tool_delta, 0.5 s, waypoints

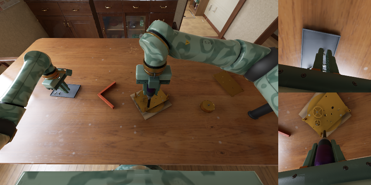R 46 356 254, 0 100 -1, 100 0 -1, 33. L -420 502 368, 0 100 0, -14 0 -99, 9. Base. Head 0 55. Camera 533, 0 82 57, 100 0 0

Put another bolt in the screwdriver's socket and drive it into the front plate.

R499500508500500500467 L500500516500499498501
